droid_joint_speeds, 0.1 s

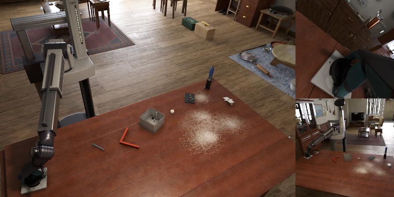R joints 20 75 230 -38 -77 89, 671 -338 789, -9 2 -100, -19 -98 0, 91, tips 15 -5 122, 24 101 120, 6 100 123, -9 32 78, -19 33 70. Torso joints 678. Base. Camera 1477 -110 1919, -65 38 -66, 48 88 3

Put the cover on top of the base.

[0.00, 0.00, 0.000, 0.00, 0.00, 0.00, 0.12, 0.000, 0.033, -0.002, 0.000, -0.017, 0.009, 0.001, -0.023, 0.000, 0.010, 0.000, -0.020, 0.000, 0.000, -0.020, 0.000, 0.000, 0.000, 0.00]
